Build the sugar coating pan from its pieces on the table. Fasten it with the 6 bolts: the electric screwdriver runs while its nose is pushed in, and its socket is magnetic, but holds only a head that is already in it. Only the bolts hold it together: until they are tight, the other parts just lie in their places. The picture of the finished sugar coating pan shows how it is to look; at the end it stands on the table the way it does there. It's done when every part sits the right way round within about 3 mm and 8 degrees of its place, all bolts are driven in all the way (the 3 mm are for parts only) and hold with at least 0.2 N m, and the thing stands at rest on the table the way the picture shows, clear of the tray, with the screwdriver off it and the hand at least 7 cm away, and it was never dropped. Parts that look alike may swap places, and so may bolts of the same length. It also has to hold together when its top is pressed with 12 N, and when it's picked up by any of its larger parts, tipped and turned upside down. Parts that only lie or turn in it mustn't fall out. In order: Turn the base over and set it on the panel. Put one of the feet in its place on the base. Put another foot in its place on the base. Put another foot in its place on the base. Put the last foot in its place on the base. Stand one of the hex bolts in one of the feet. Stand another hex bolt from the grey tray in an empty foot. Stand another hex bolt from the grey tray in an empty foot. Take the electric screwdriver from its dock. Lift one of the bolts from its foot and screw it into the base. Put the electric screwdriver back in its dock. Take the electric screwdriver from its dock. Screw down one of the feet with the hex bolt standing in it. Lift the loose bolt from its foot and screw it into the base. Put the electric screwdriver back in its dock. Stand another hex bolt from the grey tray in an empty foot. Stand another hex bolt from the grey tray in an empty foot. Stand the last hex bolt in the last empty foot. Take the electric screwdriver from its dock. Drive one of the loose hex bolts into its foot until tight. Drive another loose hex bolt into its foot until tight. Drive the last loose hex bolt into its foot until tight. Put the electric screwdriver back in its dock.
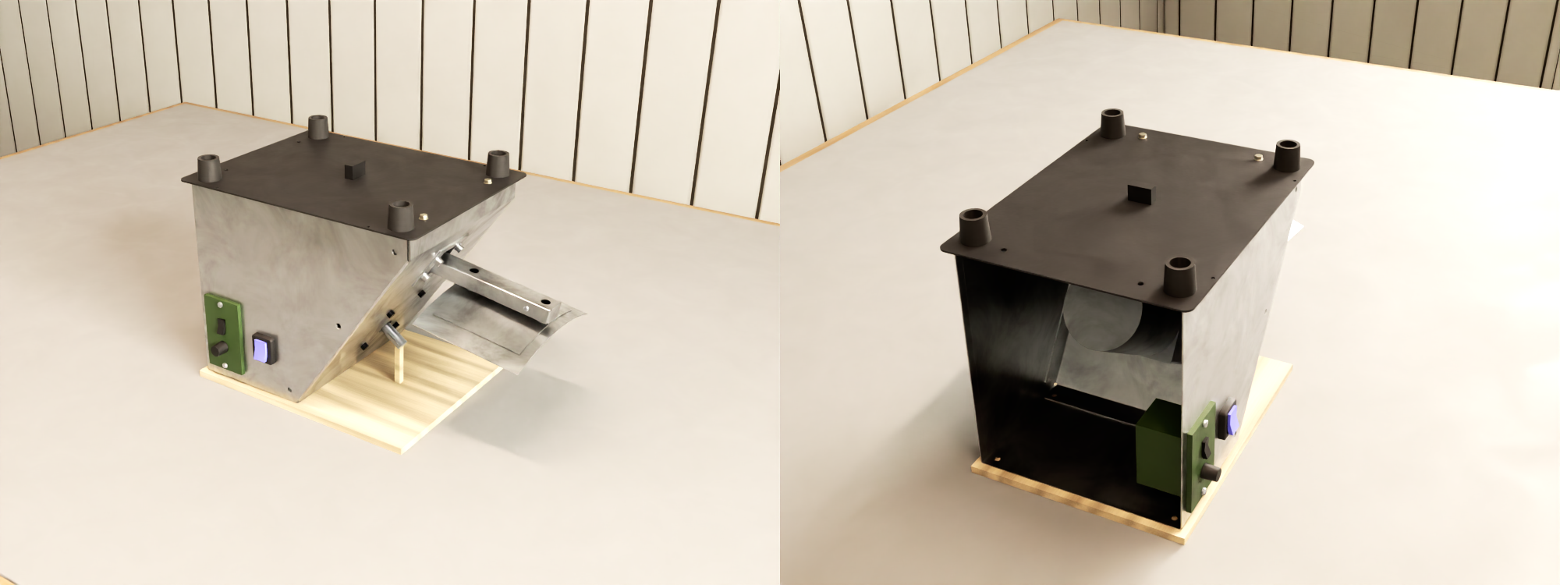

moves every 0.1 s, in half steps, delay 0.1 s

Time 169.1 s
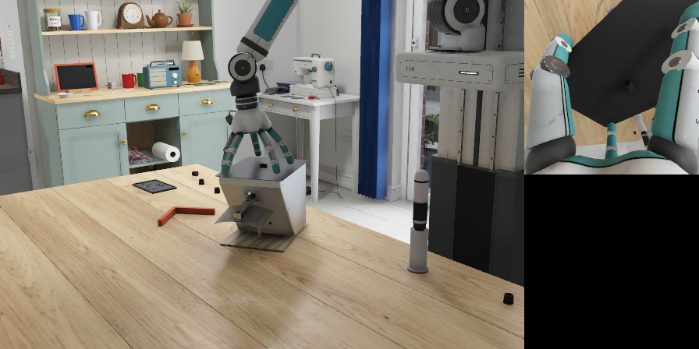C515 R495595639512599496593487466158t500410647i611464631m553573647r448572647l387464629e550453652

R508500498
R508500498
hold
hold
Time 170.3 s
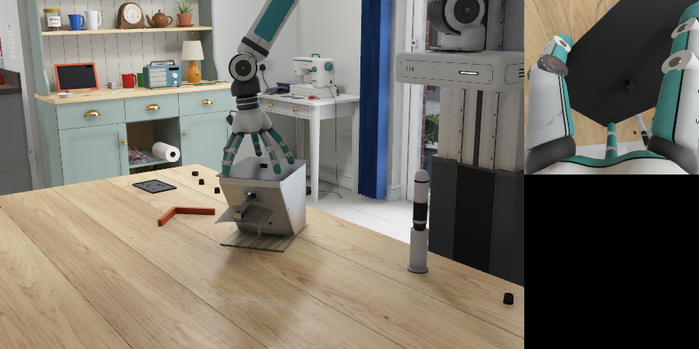C515 R495595639512599496593487466158t500411646i611464631m553573647r448572647l387464629e550453652

Rt500499500
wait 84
R501496503
R495488504
R494480501
R509472484500498500500
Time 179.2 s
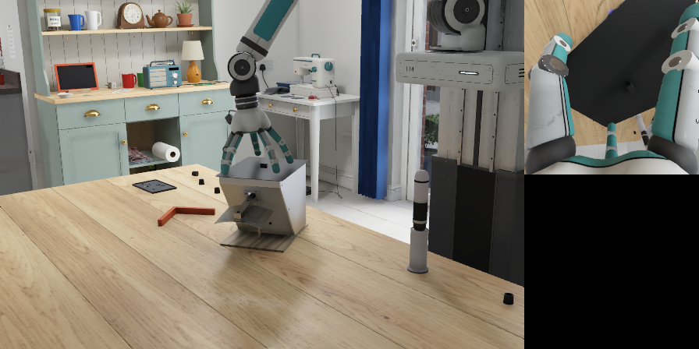C515 R494593639512599496593487466158t500410646i611464631m553573647r448572647l387464629e551452652

R527470465501494503500
R544480440501488506500i502499498
R555496424502484508500t500503500i501499498m499498500r501498500
R560504417502480511500t500507500m497495500r503496500
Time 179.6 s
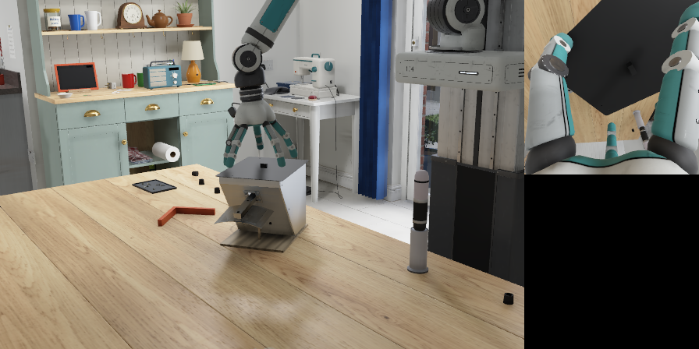C515 R498589632510599497595489470158t500410646i612464630m553573647r448572647l387464629e555447648

R559504419502478511500t500509500m495493500r505493500
R557504421502480508500t500510500m494492500r506492500
R553504427502484508500t500510500m494492500r506491500
R540502445501488506500t500508500m493491500r506491500
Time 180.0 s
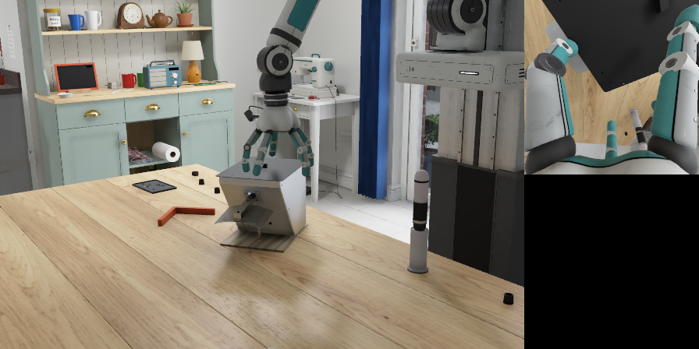C515 R511590614503600500599497485146t500419647i609464633m548566647r453565647l387464629e562443637

R527502465501492503500t500506500m494491500r506491500
R515500481t500505500m494491500r507491500
R507500493t500505500m494491500r507491500
R503498499t500507500m493491500r507491500
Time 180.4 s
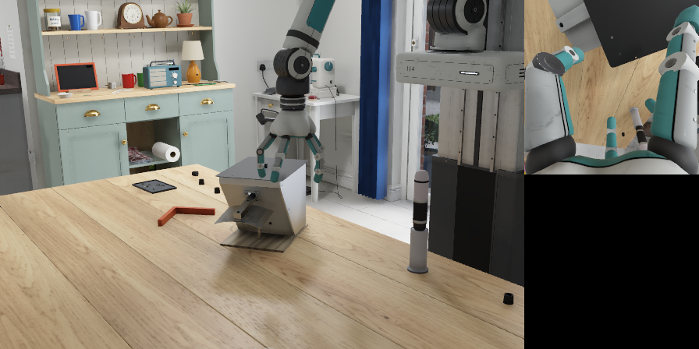C515 R517591605500600501600500491122t500429647i609464633m540555647r460555647l387464629e565442631

R502498501t500508500m493491500r507491500
Rt500508500m493491500r507491500
Rt500508500m493491500r507491500
Rt500508500m493491500r507490500
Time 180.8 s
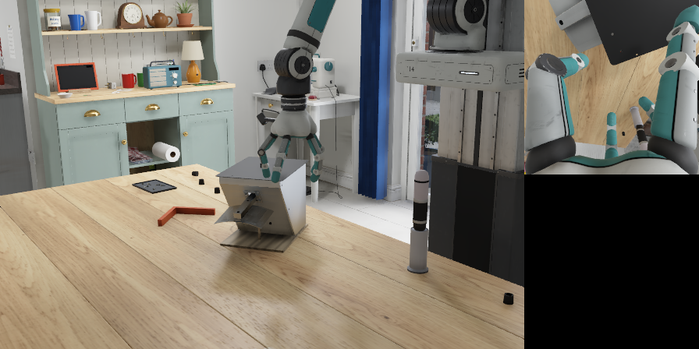C515 R517591605500600501600500491099t500437647i609464633m533545647r468544647l387464629e565442631

Rt500508500m493490500r507490500
Rt500509500m493490500r507490500
Rt500510500m493490500r507490500
Rt500511500m493490500r507490500
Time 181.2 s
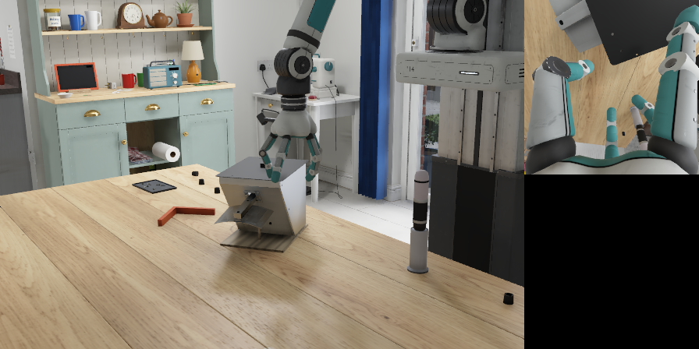C515 R517591605500600501600500491074t500447647i609464633m525534647r476533647l387464629e565442631

Rt500511500m493490500r507490500
Rt500511500m493490500r504495500
Rt500511500m496495499r504495499
Rt500512500m497496499r503496499
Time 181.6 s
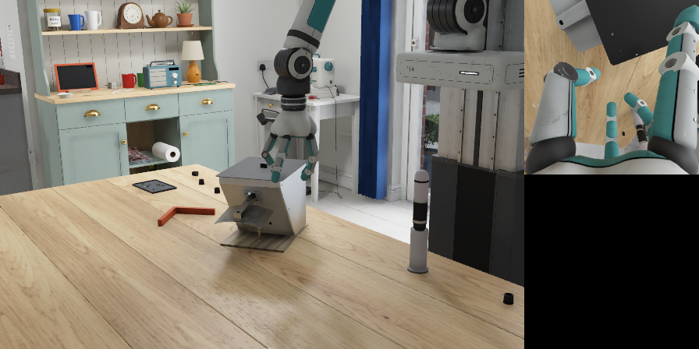C515 R517591605500600501600500491047t500461647i609464633m517523647r484523647l387464629e565442631

Rt500512500
Rt500502499i504499496m498497499
Rt500506497i502500498m495493497r505493497l501500502
Rt500512493i499501501m492489494r508489494l503501503
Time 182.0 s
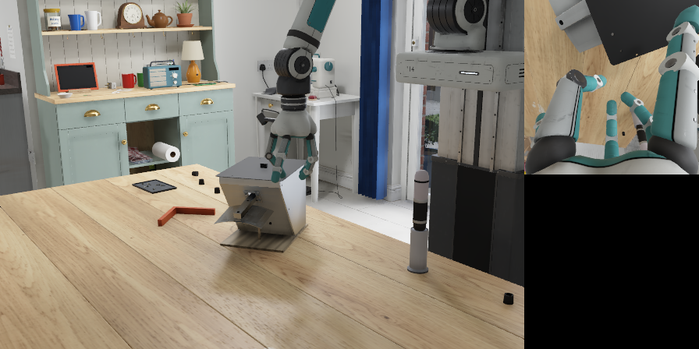C515 R517591605500600501600500491033t500473646i609465633m513518646r487519646l387464629e565442631

Rt500516492i497501503m491488492r509487492l506502505
Ri496501503m494491494l506502505
Rt500505498i496501503m497496498r503496498l506502505
Rt500500501i496501503m499500500r502500500l506502505
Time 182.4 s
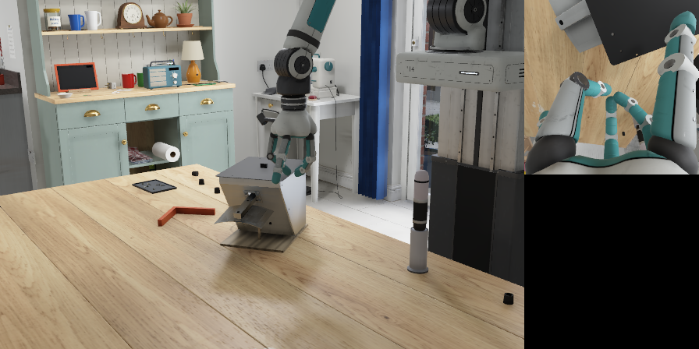C515 R517591605500600501600500491005t500487639i605466636m507507640r493507640l392465633e565442631

Rt500497502i495502503m499502501r501502501l506502504
Rt500489508i510497491m507512507r493512507l492497493
Rr493512506l491497492
Ri510496492l492497494
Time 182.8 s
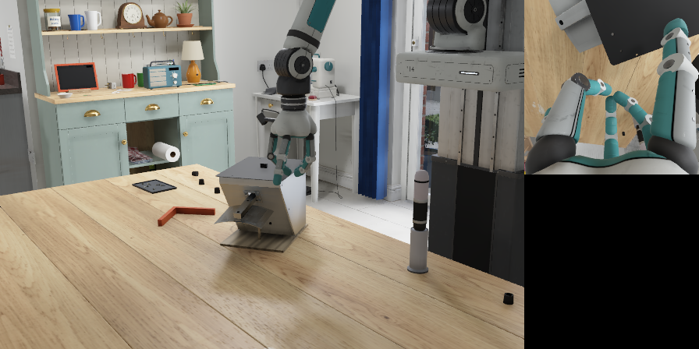C515 R517591605500600501600500491016t500482644i604466636m509512644r491512644l394466634e565442631

Ri505498495l496499497
Rm501502500
hold
hold
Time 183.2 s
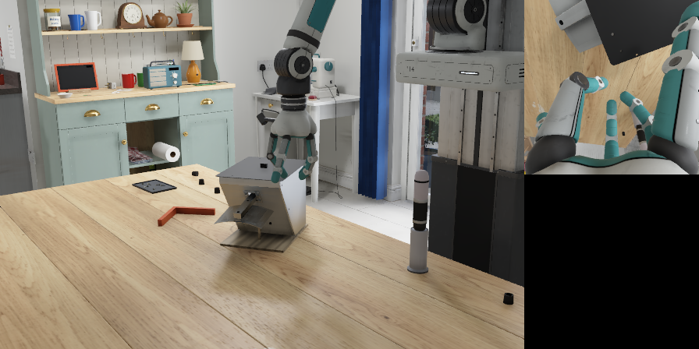C515 R517591605500600501600500491029t500477647i611464631m514518647r487519646l387464629e565442631

Ri502500498
hold
Ri502499498
Ri502499498
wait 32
R502496501t500499500m501501500r499501500
R509478497t500495500m503504500r497504500
R521458488500498500500t500493500m504505500r496505500
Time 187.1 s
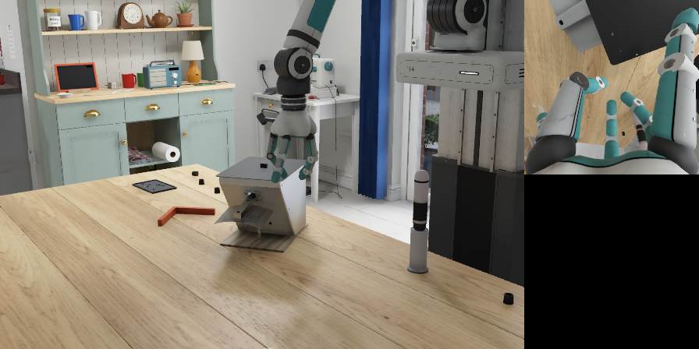C515 R517591605500600501600500491030t500477647i607465634m514519646r486519646l387464629e566442631

R543452474500494500500m503505500
R566460461500490500500
R580466455500486500500
R584468453500484500500
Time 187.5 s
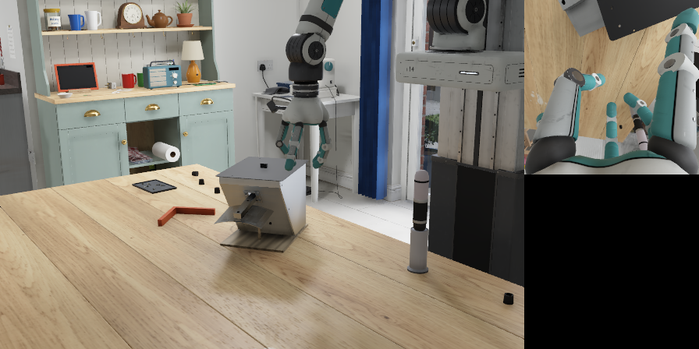C515 R526582599500600501600500495043t500470647i607465634m517524646r483523646l387464629e574435630

R582470452498484499500
R581470454498482499500
R580476451499482497500
R583482448499480497500
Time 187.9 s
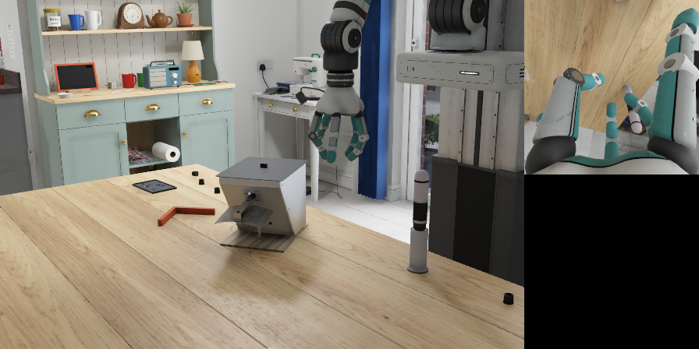C515 R544576588499600500600501508044t500470647i607465634m518524646r482524647l387464629e586429627

R584486446498478499500
R583488448498478499500
R581492449500478500500
R583496448500478500500
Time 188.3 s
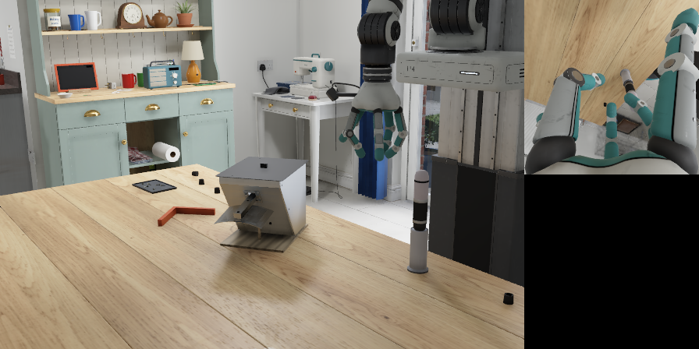C515 R562573576499600500597501523044t500470647i607465634m518524646r482524647l387464629e596426623

R587500448499478497500
R589502449499476497500
R586502450498476499500
R584502449498476499500
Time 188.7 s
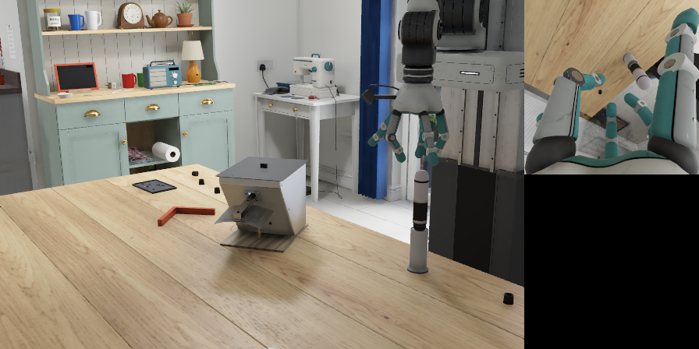C515 R582573563499600501591500542044t500470647i607465634m518524646r482524647l387464629e606427616

R581510449498476499500
R580522448498476499500
R575540452499478497500
R568554457499478497500
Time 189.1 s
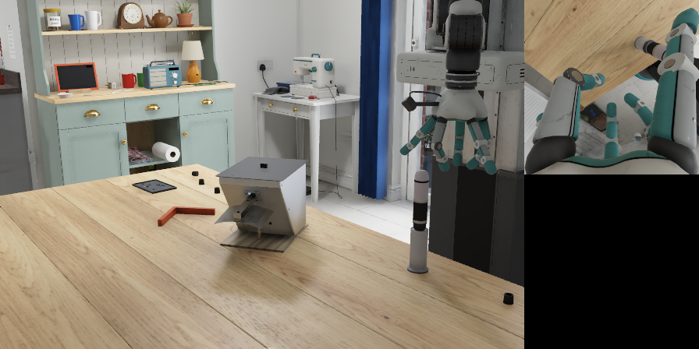C515 R598576553499600501583501556044t500470647i607465634m518524646r482524647l387464629e612430610

R558566465498478499500
R549574471498480499500
R540584477498482499500
R536590479498482499500
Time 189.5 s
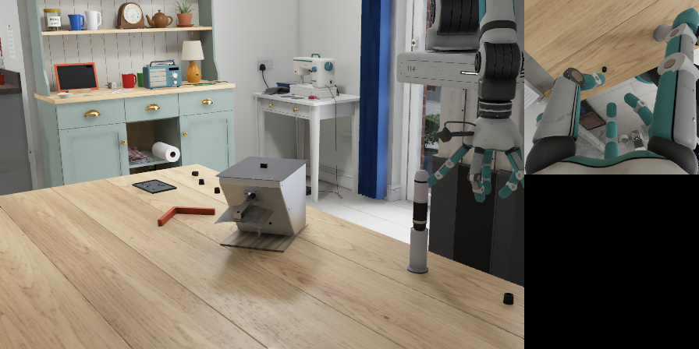C515 R612592543500600501572499570044t500470647i607465634m518524646r482524647l387464629e618444594

R534592480497482501500
R533592481497484501500
R531588483498486499500
R530584484498488499500
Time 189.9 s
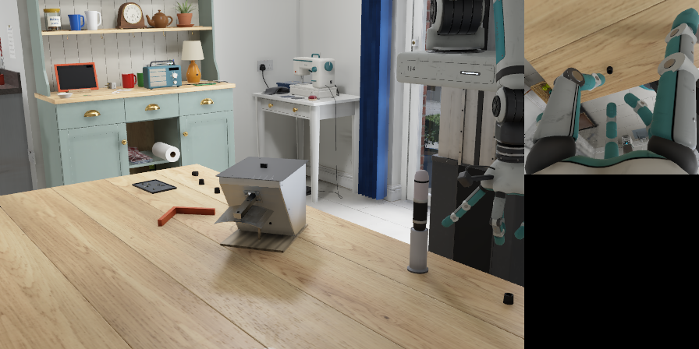C515 R619610539499600501563500577044t500470647i607465634m518524646r482524647l387464629e621457586

R524568490498492499500
R513550495497496501500
R506528499497498501500
R503510502
